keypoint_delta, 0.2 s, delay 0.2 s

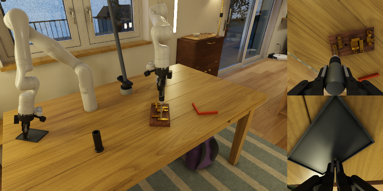R -689 657 780, -27 95 -18, 51 -2 -86, 2. L 87 456 887, 1 100 -1, 28 1 96, 31. Camera 687, -1 48 88, 100 3 0

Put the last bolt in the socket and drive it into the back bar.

R499503500503500497498500505 L502501500491500471509501531
